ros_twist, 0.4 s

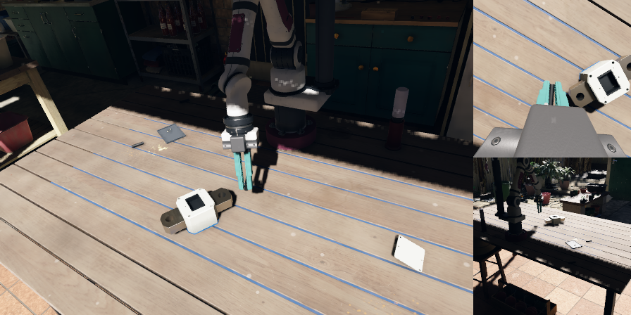R 380 67 111, 24 12 -96, 41 -91 -2, 10. Camera 872 454 650, -63 -51 -59, -54 83 -14

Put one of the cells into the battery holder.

twist: {linear: {x: 0.056, y: -0.103, z: 0.019}, angular: {x: 0.13, y: -0.18, z: 0.55}}
gripper: {position: 0.006}
